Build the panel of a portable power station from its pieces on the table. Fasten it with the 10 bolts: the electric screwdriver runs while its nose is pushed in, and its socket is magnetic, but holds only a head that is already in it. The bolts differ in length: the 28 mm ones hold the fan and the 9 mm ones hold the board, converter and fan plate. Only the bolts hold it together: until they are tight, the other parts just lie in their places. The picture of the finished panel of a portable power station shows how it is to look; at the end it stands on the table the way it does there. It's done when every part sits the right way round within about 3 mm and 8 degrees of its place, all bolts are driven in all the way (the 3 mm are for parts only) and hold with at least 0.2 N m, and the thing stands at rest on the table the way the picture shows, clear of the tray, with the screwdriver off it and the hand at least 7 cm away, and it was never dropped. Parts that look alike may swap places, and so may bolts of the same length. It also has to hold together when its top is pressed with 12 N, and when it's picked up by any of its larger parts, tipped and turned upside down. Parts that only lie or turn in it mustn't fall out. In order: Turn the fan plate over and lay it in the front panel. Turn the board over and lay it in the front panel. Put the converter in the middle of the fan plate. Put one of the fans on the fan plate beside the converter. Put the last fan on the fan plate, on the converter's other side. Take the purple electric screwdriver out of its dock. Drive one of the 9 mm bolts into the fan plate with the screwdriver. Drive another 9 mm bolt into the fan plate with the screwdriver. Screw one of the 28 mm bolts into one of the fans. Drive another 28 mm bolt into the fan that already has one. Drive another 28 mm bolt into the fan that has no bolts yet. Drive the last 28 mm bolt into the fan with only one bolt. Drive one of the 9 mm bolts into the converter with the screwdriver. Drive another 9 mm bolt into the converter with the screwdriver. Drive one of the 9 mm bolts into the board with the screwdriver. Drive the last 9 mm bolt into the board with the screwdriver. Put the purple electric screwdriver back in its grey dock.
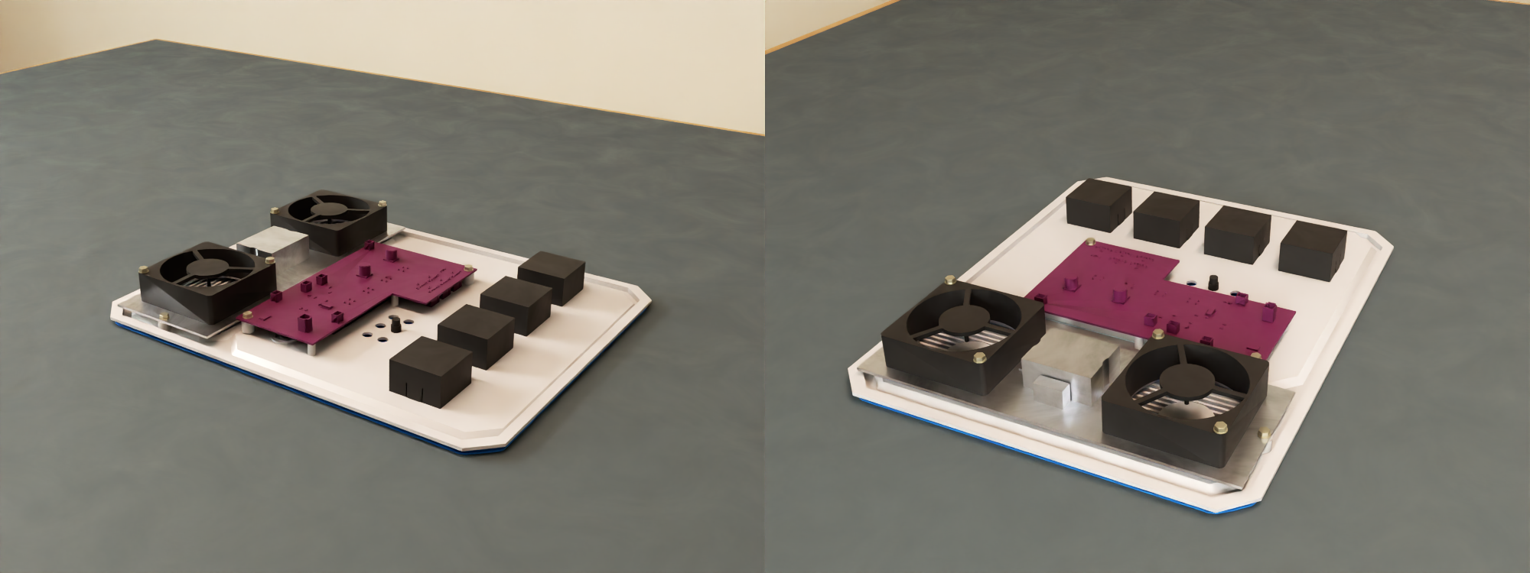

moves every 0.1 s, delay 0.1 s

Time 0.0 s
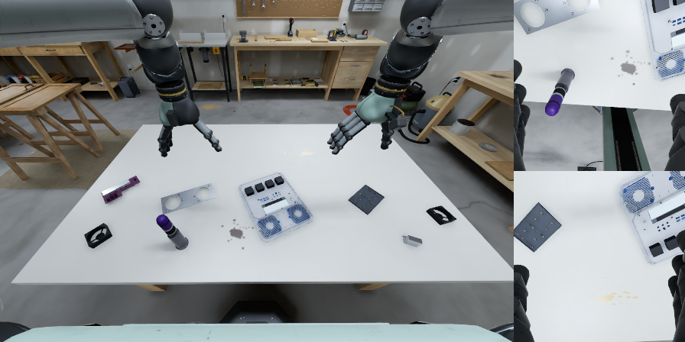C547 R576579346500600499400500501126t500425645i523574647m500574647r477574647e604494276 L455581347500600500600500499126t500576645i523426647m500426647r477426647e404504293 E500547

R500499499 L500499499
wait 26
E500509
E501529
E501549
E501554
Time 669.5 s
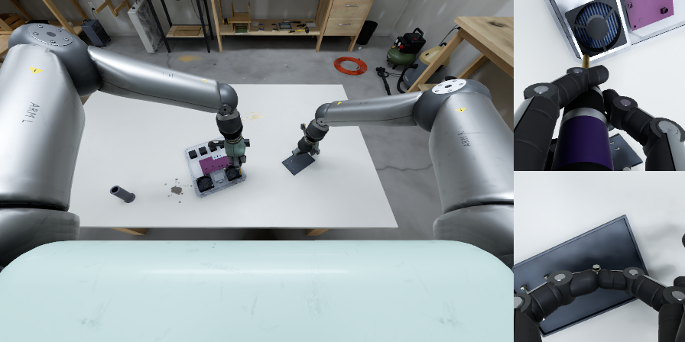C561 R560679374500598522596494528000t500491629i523578645m500505630r477578645e595559313 L483652349504600507502493600024t500509644i523499647m500467646r477510640e422540320 E500560

Le503501501
L499503498
hold
hold
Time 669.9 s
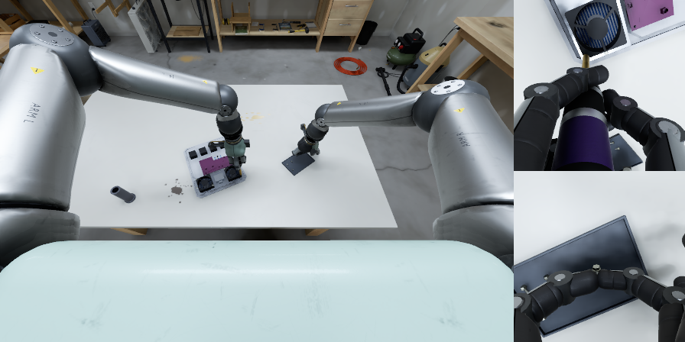C561 R560679374500598522596494528000t500491629i523578645m500505630r477578645e595559313 L483653349504600507502493600024t500509644i523499647m500467646r477510640e423540320 E500560

L499503497
hold
R500499499
Rm500493497 L499503498
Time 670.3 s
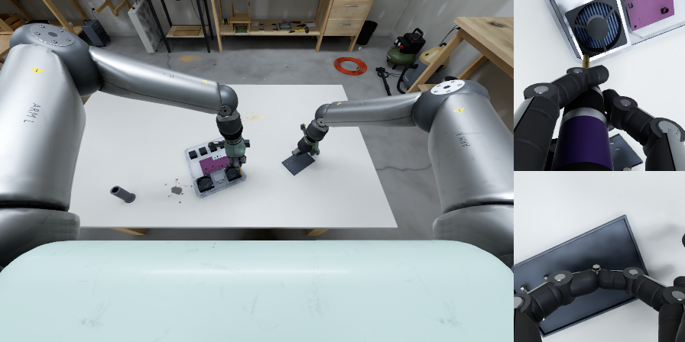C561 R560679374500598522596494528000t500491629i523578645m500505630r477578645e595559313 L483653348504600507502493600024t500509644i523499647m500467646r477510640e423540320 E500560

hold
L499503498
hold
L499503498r500499501
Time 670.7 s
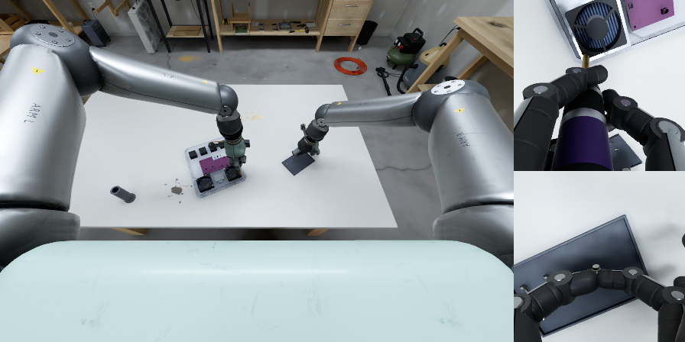C561 R560679374500598522596494528000t500491629i523578645m500505631r477578645e595559313 L483653349504600507502493600024t500509644i523498647m500467646r477510640e423540320 E500560

hold
Rm500494496
hold
Lr500501499
hold
hold
Rt500505496
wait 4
Rm500494497
hold
hold
hold
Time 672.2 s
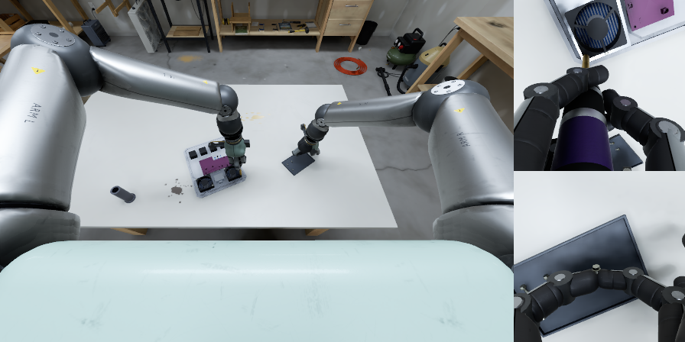C561 R560679374500598522596494528000t500491629i523578645m500505631r477578645e595559313 L483653349504600507502493600024t500509644i523498647m500467646r477510640e423540320 E500560

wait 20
Lr500500501
hold
hold
Lr500501499
hold
hold
hold
hold
hold
hold
hold
hold
hold
hold
hold
Rm500495498
hold
hold
hold
hold
hold
hold
hold
hold
hold
R500497499
R499492499500501500500
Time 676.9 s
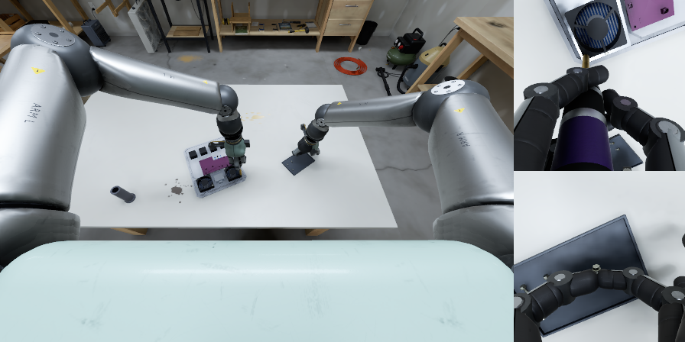C561 R560679374500598522596494528000t500491629i523578645m500505631r477578645e595559313 L483653349504600507502493600024t500509644i523498647m500467646r477510640e423540320 E500560

R499487498500505501500
R499483496499513503500
R498486493498521506500
R496491491498528509500
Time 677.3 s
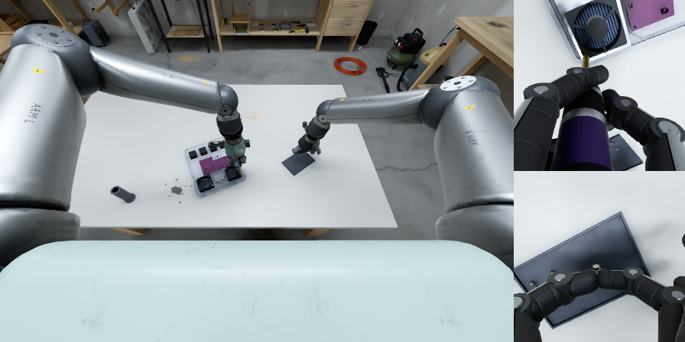C561 R559673373500598521599497514000t500491629i523578645m500505631r477578645e598556312 L483653349504600507502493600024t500509644i523498647m500467646r477510640e423540320 E500560

R496496489497532509500
R497498490497534509500t500506495
R496497490497534509500
R496497489496534509500
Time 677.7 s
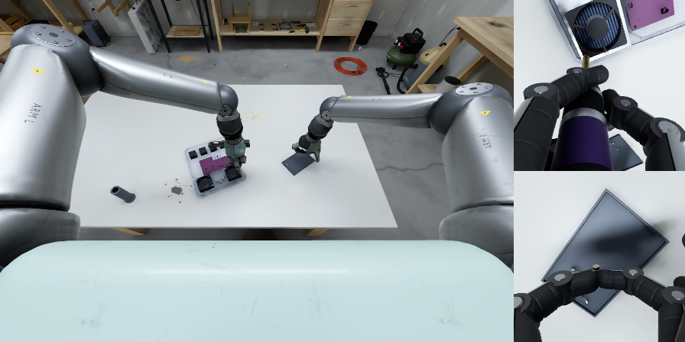C561 R558672369496598518593510466000t500491629i523578645m500505631r477578645e603560309 L483653349504600507502493600024t500509644i523498647m500467646r477510640e423540320 E500560

R496497489496534509500
R496498488496534509500
R496498489495535509500
R495498490494535508500
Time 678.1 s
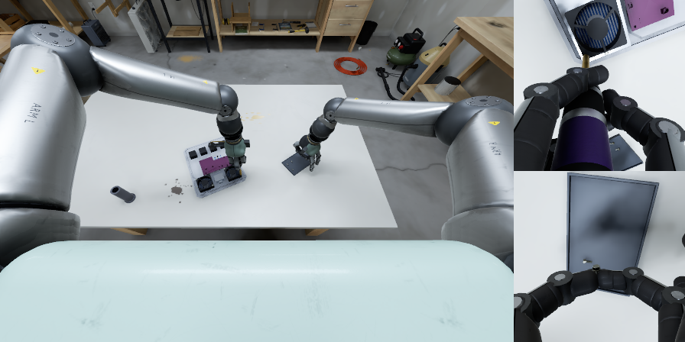C561 R556671364491598516561518423000t500491629i523578645m500505631r477578645e608564305 L483653349504600507502493600024t500509644i523498647m500467646r477510640e423540320 E500560

R495498489494534508500e504506496
R495497489494535508500
R496496489494535507500
R496497489493535507500
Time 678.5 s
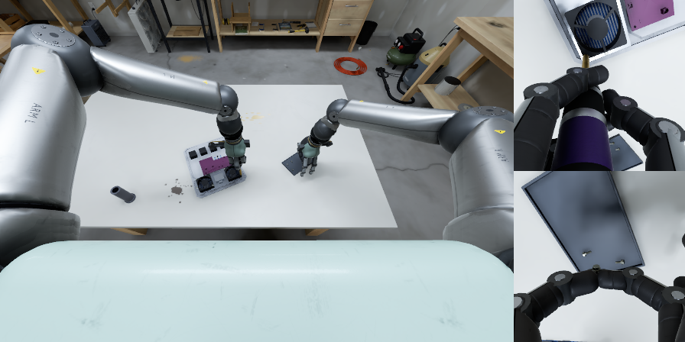C561 R554670360487598513512514402000t500491629i523578645m500505631r477578645e611567303 L483653349504600507502493600024t500509644i523498647m500467646r477510640e423540320 E500560

R497498490493534507500
R496498489492535507500
R496497489492535507500
R497497489492534506500
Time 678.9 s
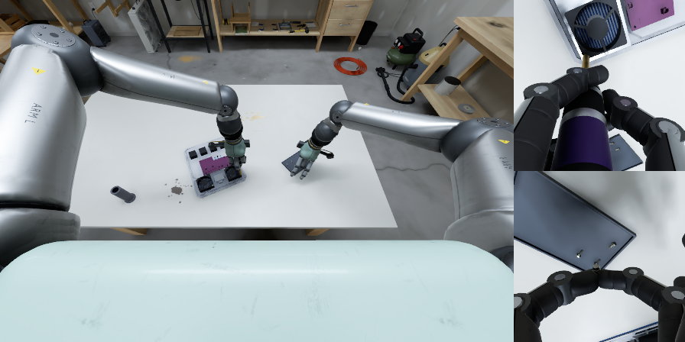C561 R552669355483598510459502409000t500491629i523578645m500505631r477578645e614571299 L483653349503600507502493600024t500509644i523498647m500467646r477510640e423540320 E500560

R496497489491534506500
R497497489491534506500
R497496489490534505500e504504495
R496497489490535505500
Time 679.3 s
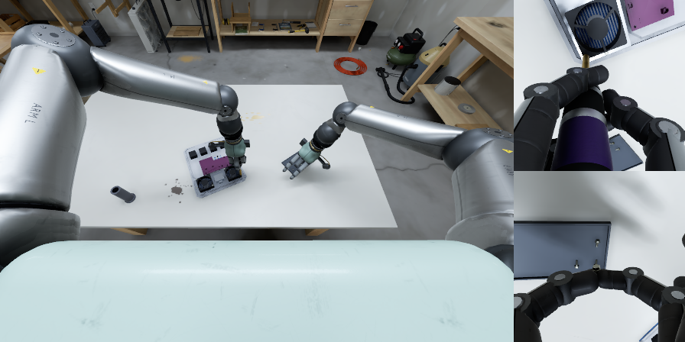C561 R551668351478597507420487442000t500491629i523578645m500505631r477578645e616574296 L483653349503600507502493600024t500509644i523498647m500467646r477510640e423540320 E500560

R495497490490534505500
R496498489489534505500
R496498489489534505500
R496498489489534504500
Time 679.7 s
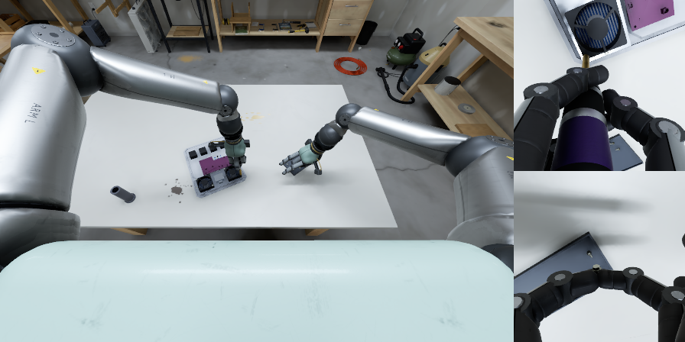C561 R549667346474596504404474493000t500491629i523578645m500505631r477578645e618577293 L483653349503600507502493600024t500509644i523498647m500467646r477510640e423540320 E500560

R495497489488534504500e502504496 L499502498
R495497489488533504500 L499499498
R496497489488534503500 L499497498
R496497488487534503500 L499497498
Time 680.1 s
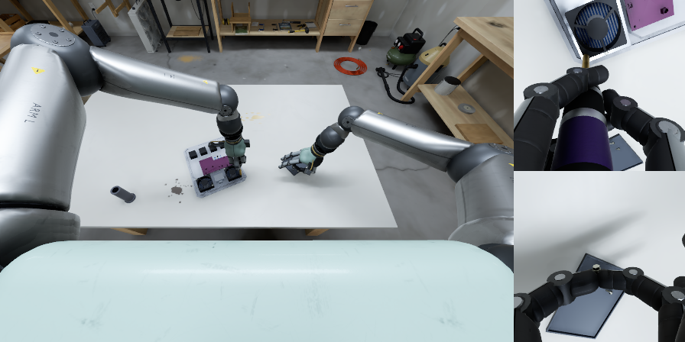C561 R547667342470595502415472545000t500491629i523578645m500505631r477578645e620579290 L483653349503600507502493600024t500509644i523498647m500467646r477510640e423540320 E500560

R496497488487534503500 L499495498
R495498489487533504500 L499493499
R494498489488532506500 L499490499
R493499490489532508500 L499490498
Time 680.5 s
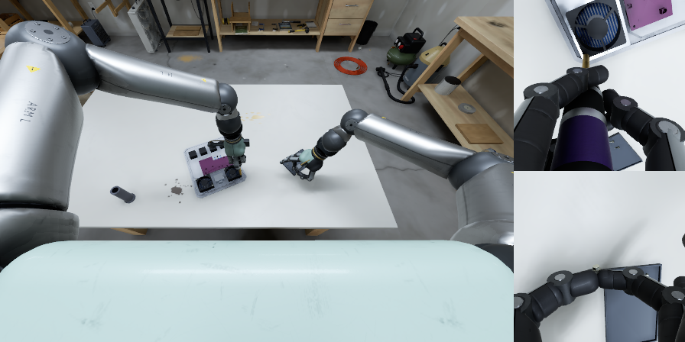C561 R545666337465594500451482585000t500491629i523578645m500505631r477578645e622582285 L483651348504600507502493600024t500509644i523498647m500467646r477510640e422538319 E500560

R491500493490530513500e511507481 L501488498500499500500
R488502496492529518500 L502484499r500501499
R486504498495525522500 L509480499499497500500
R484506500499521526500 L520480497499492500500
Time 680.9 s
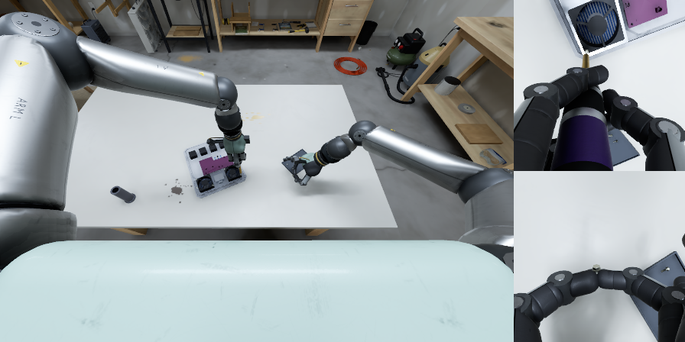C561 R540666335447584507496490599000t500491629i523578645m500505631r477578645e627587275 L484646348503600507501493600024t500509644i523498647m500467646r477510640e422535319 E500560

R482506503501518530500 L532482495500489500500
R481507505503514532500 L540485494500486500500
R481507507505511532500 L543487495500485500500e541498504
R481507506504510533500e484534483 L544488495500485500500
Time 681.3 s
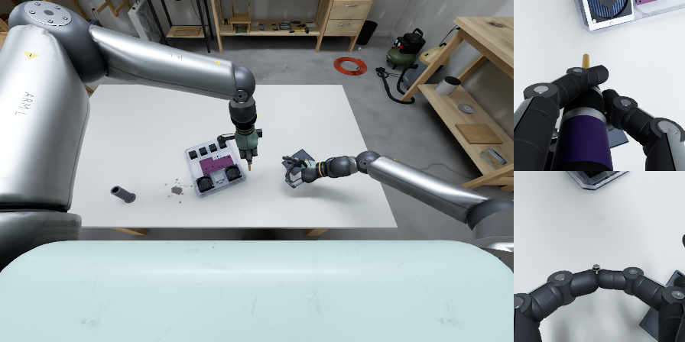C561 R532668338419554524524494597000t500491629i523578645m500505631r477578645e627597262 L499638347502600507482493598024t500509644i523498647m500467646r477510640e436534321 E500560

R480507506504508531500 L540488495500487500500
R478507506505505528500 L533489494500489500500
R479506505505503521500 L524492496500492500500
R483504504505502513500 L516495497500494499500
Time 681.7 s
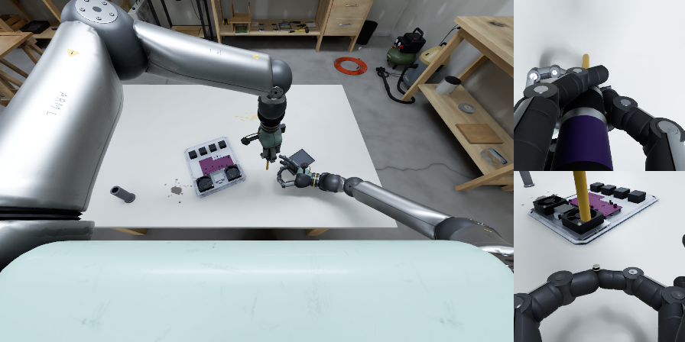C561 R523671341407513534535501594000t500491628i523578645m500505631r477578645e615612260 L515634345500600508465493593024t500509644i523498647m500467646r477510640e450534321 E500560

R490502502503501507500 L508497498
hold
L500498499
R499499499
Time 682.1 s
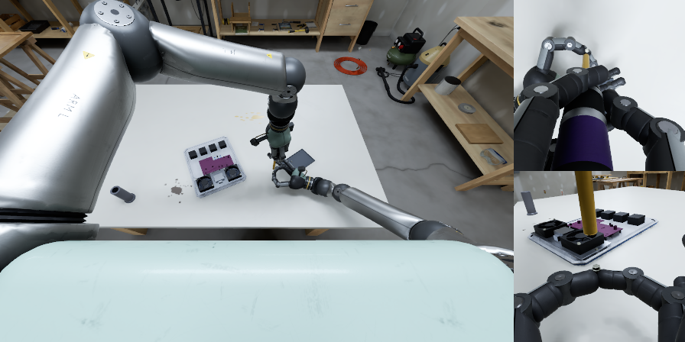C561 R520671342407503536536501593000t500491628i523578645m500505631r477578645e612615260 L519633344501600508461493592024t500509644i523498647m500467646r477510640e452534321 E500560

hold
hold
hold
hold
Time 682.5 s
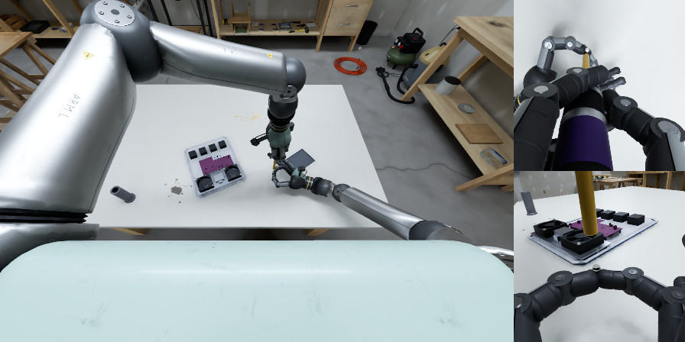C561 R520671342407504536536501593000t500491628i523578645m500505631r477578645e612615260 L519633345501600508461493592024t500509644i523498647m500467646r477510640e452534321 E500560

hold
hold
hold
hold
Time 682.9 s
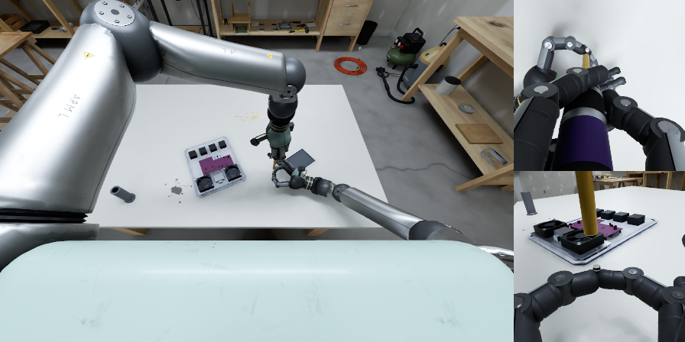C561 R520671342407504536536501593000t500491628i523578645m500505631r477578645e612615260 L519633345501600508461493592024t500509644i523498647m500467646r477510640e452534321 E500560

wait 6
Lr500500501
hold
hold
Lr500501499
hold
hold
hold
L499499499
L499503499500501500500
L499508499500502500500
L499512499500504500500
L499513500500504500500
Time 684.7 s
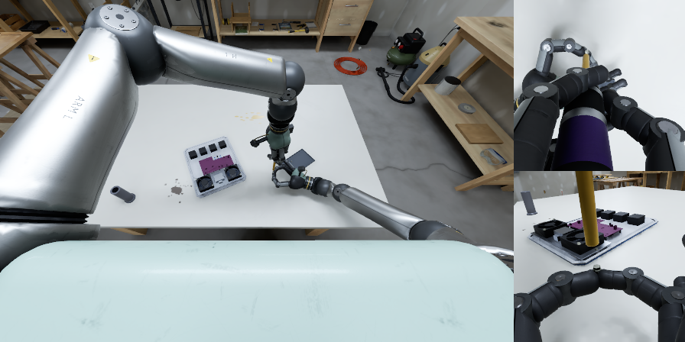C561 R520671342407504536536501593000t500491628i523578645m500505631r477578645e612615260 L519637345501600507464493593024t500509644i523498647m500467646r477510640e453536321 E500560

L499510500
L499505499
L499501499
L499500499
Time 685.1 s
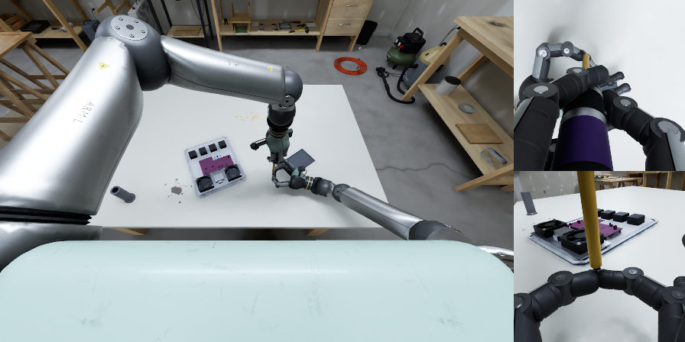C561 R520671342407504536536501593000t500491628i523578645m500505631r477578645e612615260 L519641345501600507466493594024t500509644i523498647m500467646r477510640e453538321 E500560

L499499497
L499499497
L500499498
L500499499500499500500
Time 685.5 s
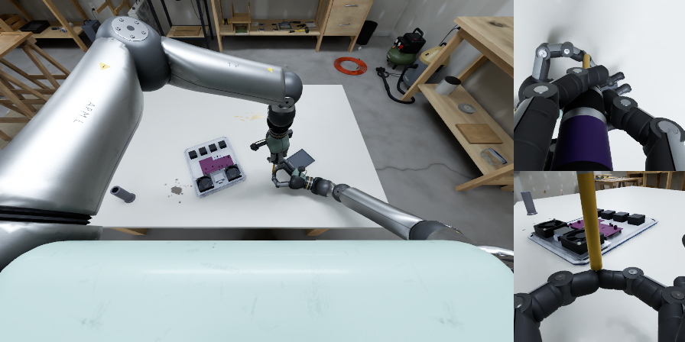C561 R520671342407504536536501593000t500491628i523578645m500505631r477578645e612615260 L519641345501600508466493594024t500509644i523498647m500467646r477510640e454539321 E500560

L498499499500496500500
L497499499500493500500
L498499498500492500500
L500498498
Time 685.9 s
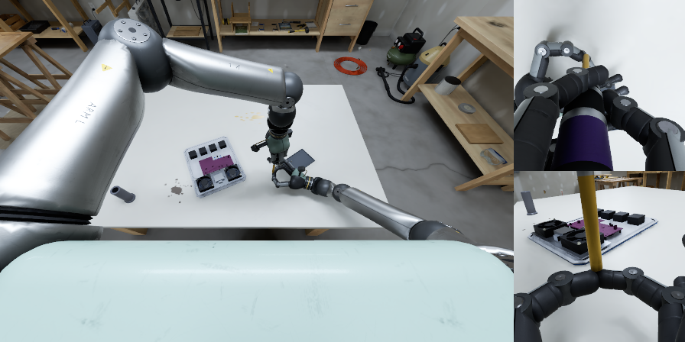C561 R520671342407504536536501593000t500491628i523578645m500505631r477578645e612615260 L519641345500600508458493590024t500509644i523498647m500467646r477510640e454539321 E500560

L500498499500505500500
L500499500500513500500
L500499499500516499500
L500498498500512499500
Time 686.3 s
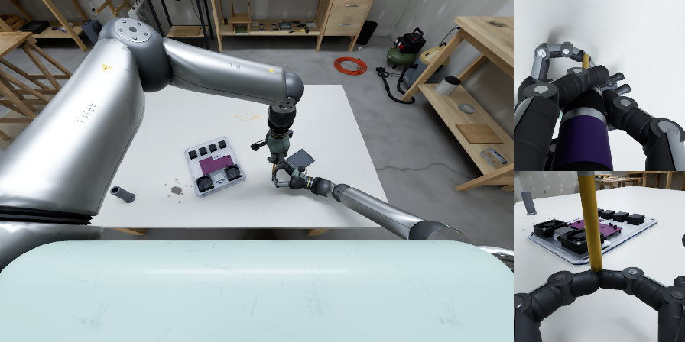C561 R520671342407504536536501593000t500491628i523578645m500505631r477578645e612615260 L519641345501600508471493596024t500509644i523498647m500467646r477510640e453539321 E500560

L499499498500501500500
L499499498500494500500
L499499499
L499499499
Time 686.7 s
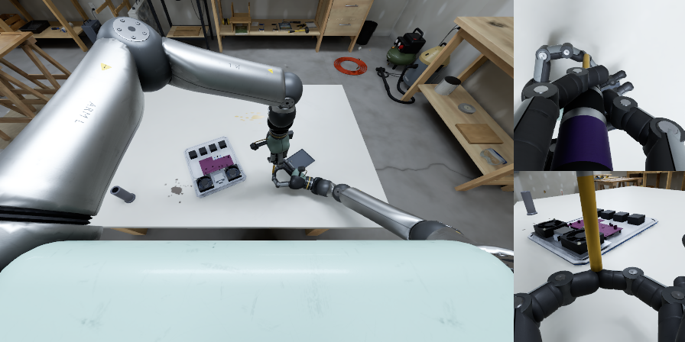C561 R520671342407504536536501593000t500491628i523578645m500505631r477578645e612615260 L519641345501600508470493595024t500509644i523498647m500467646r477510640e453539321 E500560

L499498499
hold
L499497499
hold
hold
Lr500501499
Rt500505496
hold
Lr500501500
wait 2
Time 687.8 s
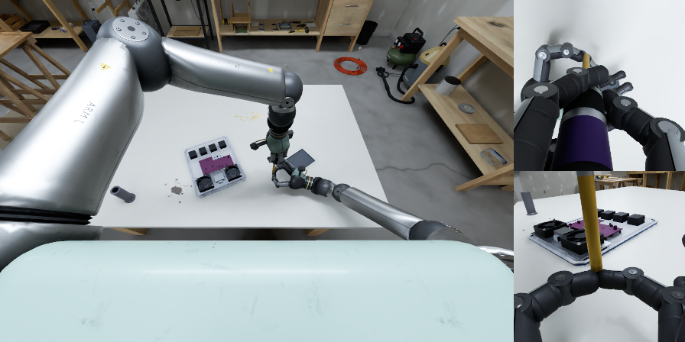C561 R520671342407504536536501593000t500491628i523578645m500505631r477578645e612615260 L519641345501600508470493595024t500509644i523498647m500467646r477510640e454539321 E500560

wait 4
L499497499
L499494499
L499491499500504500500
L500488499500509500500e501489498
Rt500505497m500497500 L500486499499513499500
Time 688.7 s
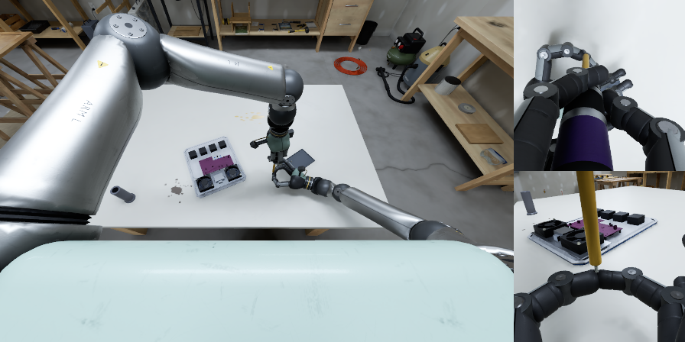C561 R520671342407504536536501593000t500492627i523578645m500503630r477578645e612615260 L520638345502600508477493597024t500509644i523498647m500467646r477510640e453536321 E500560

Rt500503499i500502499m500494497r500501499 L500486499499516499500
Rm500493496 L500488500500514500500
Rt500504498i500501500 L500493499500509500500r500502499
Ri500500501r500499500 L500495499500505500500
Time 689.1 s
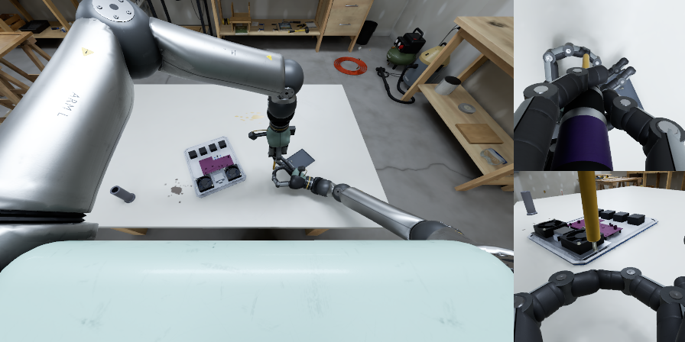C561 R520671342407504536536501593000t500492628i523579644m500503630r477579644e612615260 L520634345503600507496493600024t500509644i523498647m500467646r477510640e453532320 E500560

Ri500499501r500499500 L499497499
Ri500498501 Lr500501499
hold
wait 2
Rr500500501
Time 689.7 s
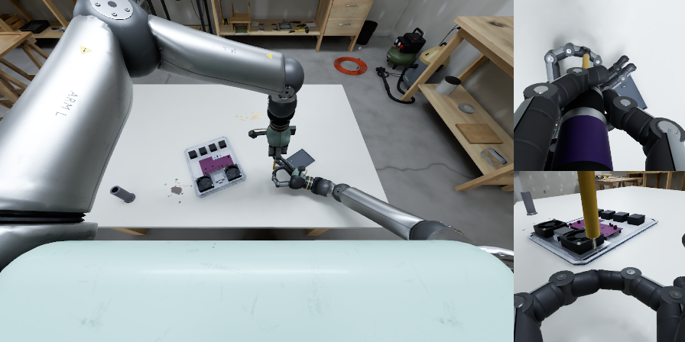C561 R520671342407504536536501593000t500492628i523578645m500503630r477578645e612615260 L520634345503600507497493600024t500509644i523498647m500467646r477510640e453532320 E500560

hold
hold
Rr500499500
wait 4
Rt500502499i500505497m500497497r500506497
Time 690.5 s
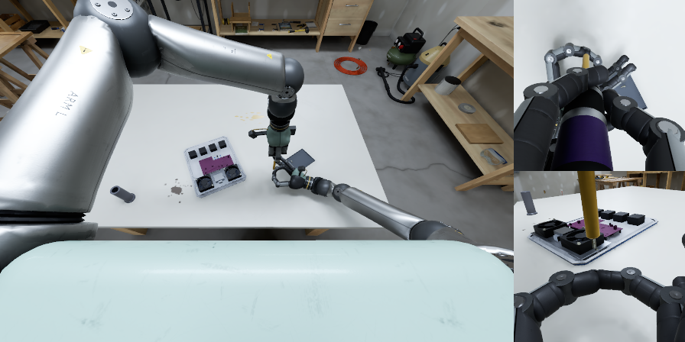C561 R520671342407504536536501593000t500492628i523578645m500503630r477577645e612615260 L520634345503600507497493600024t500509644i523498647m500467646r477510640e453532320 E500560

Rt500497500i500514492m500504499r500514492
Rt500494501i500520488m500509500r500518489
Rt500493501i500515491m500509501r500515491
Ri500512491r500510493
